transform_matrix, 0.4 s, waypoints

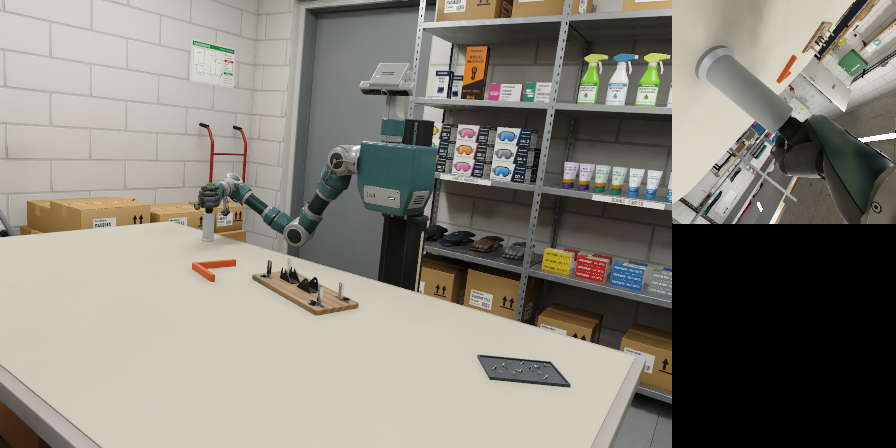R 375 -578 141, 96 -28 -7, 26 95 -15, 0, tips 35 63 103, 20 37 68, 5 36 68, -9 32 64, -22 31 62. Base. Camera 1477 868 420, -79 -59 -18, -61 79 9
matrix: -0.110 0.263 0.959 0.375 -0.123 0.954 -0.275 -0.578 -0.986 -0.148 -0.072 0.141; gripper: 0.000; thumb: 0.035 0.063 0.103; index: 0.020 0.037 0.068; middle: 0.005 0.036 0.068; ring: -0.009 0.032 0.064; little: -0.022 0.031 0.062
base: 0.000 0.000 0.000

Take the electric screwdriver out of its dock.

matrix: -0.119 0.261 0.958 0.375 -0.124 0.953 -0.275 -0.577 -0.985 -0.151 -0.081 0.185; thumb: 0.034 0.065 0.102; index: 0.021 0.047 0.058; middle: 0.005 0.043 0.058; ring: -0.009 0.042 0.048; little: -0.021 0.039 0.045
base: 0.000 0.000 0.001
